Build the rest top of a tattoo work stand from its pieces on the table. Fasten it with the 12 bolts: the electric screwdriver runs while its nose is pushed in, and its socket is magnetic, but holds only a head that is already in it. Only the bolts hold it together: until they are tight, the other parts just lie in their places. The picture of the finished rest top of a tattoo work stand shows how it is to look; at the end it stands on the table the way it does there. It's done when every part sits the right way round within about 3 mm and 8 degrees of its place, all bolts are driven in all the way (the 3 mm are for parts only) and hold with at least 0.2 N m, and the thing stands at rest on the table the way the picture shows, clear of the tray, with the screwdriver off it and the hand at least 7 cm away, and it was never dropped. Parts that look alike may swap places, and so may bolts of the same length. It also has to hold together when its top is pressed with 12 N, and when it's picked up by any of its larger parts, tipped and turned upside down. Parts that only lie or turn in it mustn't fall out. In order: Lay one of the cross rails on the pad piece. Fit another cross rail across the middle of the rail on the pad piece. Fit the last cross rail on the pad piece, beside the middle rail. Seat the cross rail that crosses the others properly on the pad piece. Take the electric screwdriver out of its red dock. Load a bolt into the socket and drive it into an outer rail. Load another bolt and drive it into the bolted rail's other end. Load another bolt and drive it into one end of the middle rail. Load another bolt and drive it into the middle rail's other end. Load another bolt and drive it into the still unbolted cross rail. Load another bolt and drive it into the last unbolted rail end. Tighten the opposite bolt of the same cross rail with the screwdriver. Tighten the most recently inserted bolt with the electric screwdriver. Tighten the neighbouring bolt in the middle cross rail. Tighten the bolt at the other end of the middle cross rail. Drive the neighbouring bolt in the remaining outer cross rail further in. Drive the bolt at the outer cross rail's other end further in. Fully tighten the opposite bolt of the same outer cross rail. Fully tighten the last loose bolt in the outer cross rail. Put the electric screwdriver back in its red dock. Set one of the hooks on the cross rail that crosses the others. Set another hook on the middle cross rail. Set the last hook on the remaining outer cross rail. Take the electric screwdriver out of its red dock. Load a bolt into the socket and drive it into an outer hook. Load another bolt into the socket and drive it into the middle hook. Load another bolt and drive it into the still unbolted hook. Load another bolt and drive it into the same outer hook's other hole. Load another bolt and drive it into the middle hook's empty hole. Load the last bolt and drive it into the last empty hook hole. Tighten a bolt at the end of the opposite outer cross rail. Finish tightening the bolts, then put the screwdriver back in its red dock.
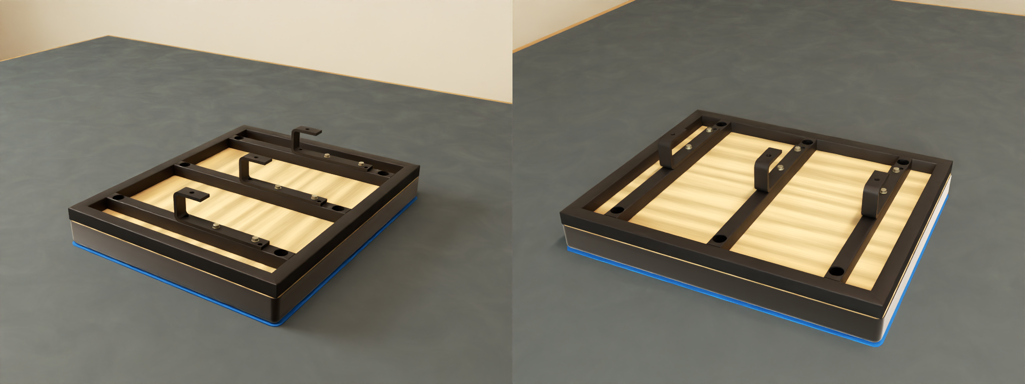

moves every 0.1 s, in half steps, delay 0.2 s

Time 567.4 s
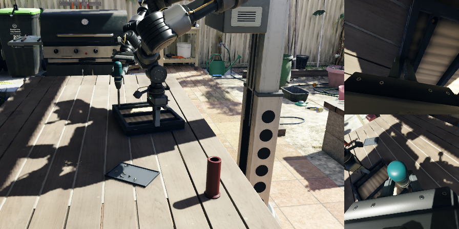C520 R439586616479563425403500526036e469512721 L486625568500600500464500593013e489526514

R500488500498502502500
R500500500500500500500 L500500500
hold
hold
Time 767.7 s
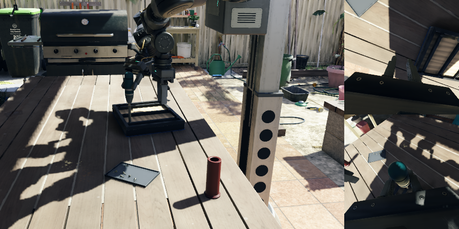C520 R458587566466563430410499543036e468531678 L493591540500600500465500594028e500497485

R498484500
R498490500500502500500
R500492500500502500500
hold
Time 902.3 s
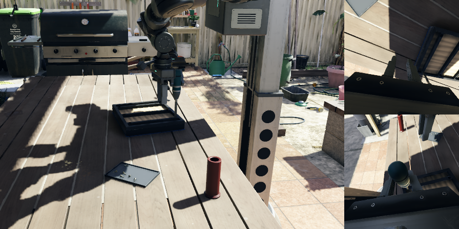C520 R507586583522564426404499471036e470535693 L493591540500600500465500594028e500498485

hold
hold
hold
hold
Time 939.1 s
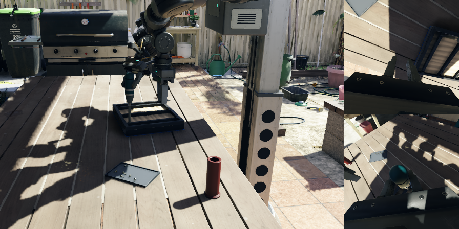C520 R458585566469562428408499539036e469535680 L493591540500600500465500594028e500498485

hold
hold
hold
hold
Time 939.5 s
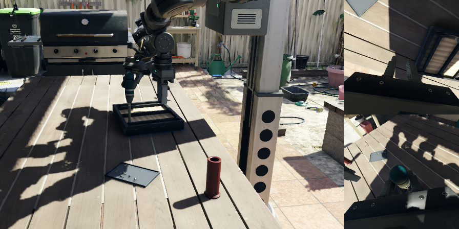C520 R458585566468562428408498539036e469535680 L493591540500600500465500594028e500498485

hold
hold
hold
hold
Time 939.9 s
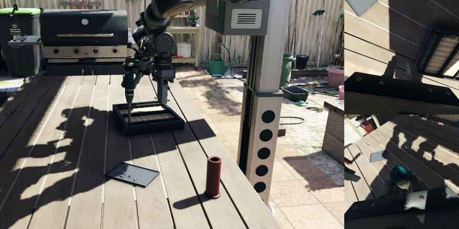C520 R458585566468562428408499539036e469535680 L493591540500600500465500594028e500498485

R502504500
R500502502
R502504500
R500502500
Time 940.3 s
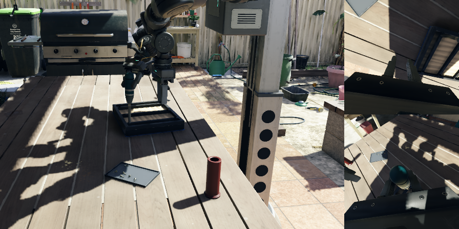C520 R458585566468561428408499539036e469535680 L493591540500600500465500594028e500498485

hold
R500502502
hold
hold
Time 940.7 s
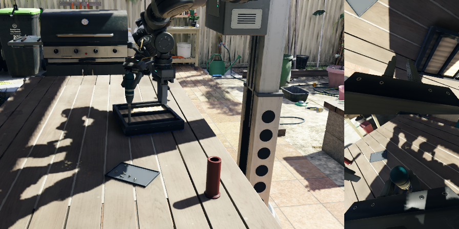C520 R458585566468562428408498539036e469535680 L493591540500600500465500594028e500498485

hold
hold
hold
hold
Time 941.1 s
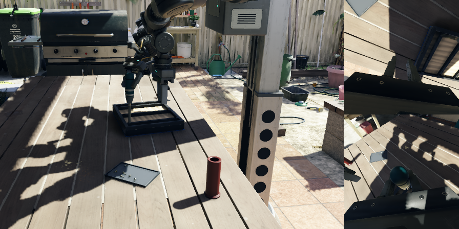C520 R458585566468561428408499539036e469535680 L493591540500600500465500594028e500498485

hold
hold
hold
hold
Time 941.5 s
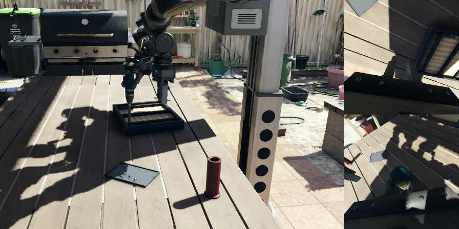C520 R458584566468562428408498539036e469535680 L493591540500600500465500594028e500498485

hold
hold
R500504500
R502504500
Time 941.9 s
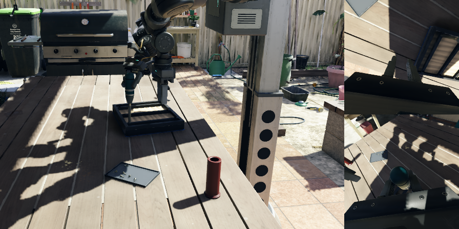C520 R458584566468562428408499539035e469535680 L493591540500600500465500594028e500498485

hold
hold
hold
hold
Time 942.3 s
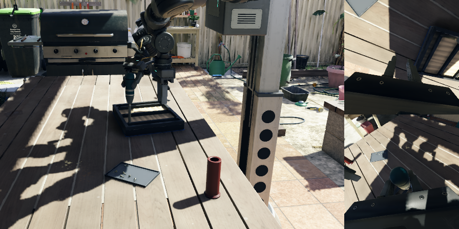C520 R458585566469562427408499538036e469535681 L493591540500600500465500594028e500498485

hold
R500504500
hold
hold
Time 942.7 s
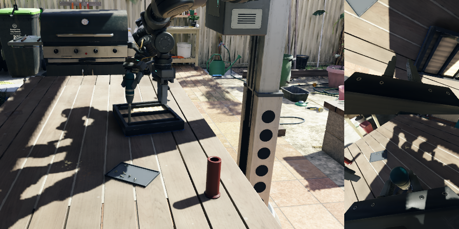C520 R458585566468561428408498539037e469535680 L493591540500600500465500594028e500498485

R500504500
hold
hold
hold
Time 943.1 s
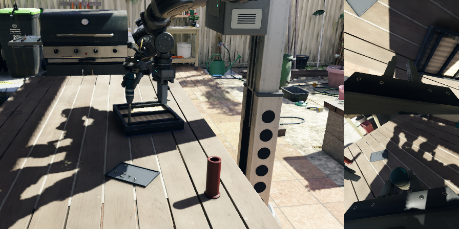C520 R458585566469562428408499538036e469535680 L493591540500600500465500594028e500498485

hold
hold
hold
hold
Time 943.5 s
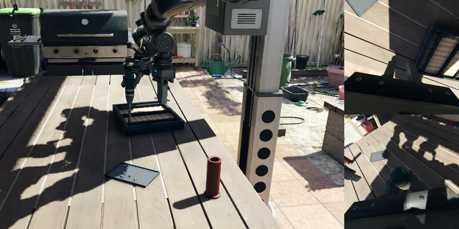C520 R458585566470562427408499538036e469535680 L493591540500600500465500594028e500498485

hold
R502502500
hold
R500504500
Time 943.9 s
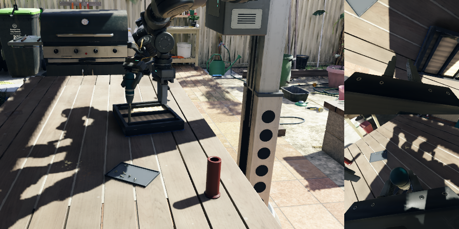C520 R458585566468562428408498539036e469535680 L493591540500600500465500594028e500498485

R502504500
hold
hold
hold
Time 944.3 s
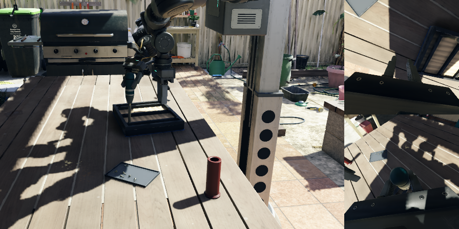C520 R458585566468562428408498539037e469535680 L493591540500600500465500594028e500498485

R502502502
hold
hold
hold
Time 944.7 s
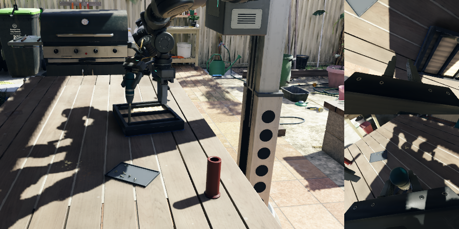C520 R458584566468562428408498539037e469535680 L493591540500600500465500594028e500498485

hold
hold
hold
R502504500
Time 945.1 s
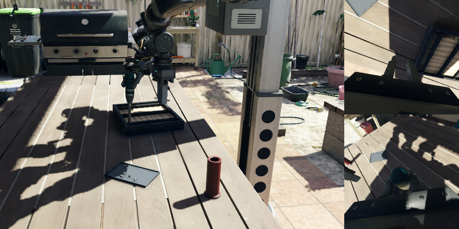C520 R458584566468561428408498539037e469535680 L493591540500600500465500594028e500498485

hold
hold
hold
hold
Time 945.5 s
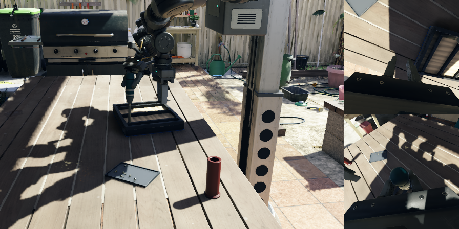C520 R458585566468562428408498539036e469535680 L493591540500600500465500594028e500498485

R500504500
hold
hold
hold
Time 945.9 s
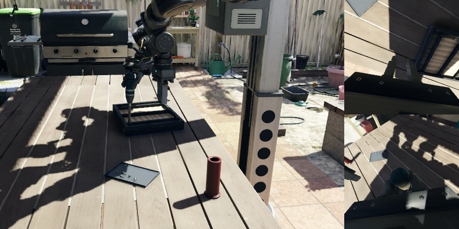C520 R458585566469562428408498539036e469535680 L493591540500600500465500594028e500498485

hold
hold
hold
hold
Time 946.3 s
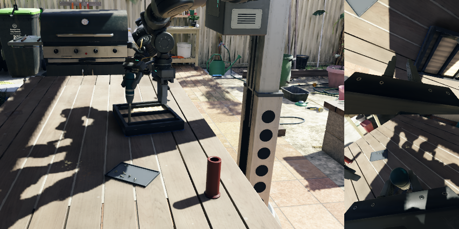C520 R458585566469562428408498538036e469534680 L493591540500600500465500594028e500498485

hold
hold
hold
hold
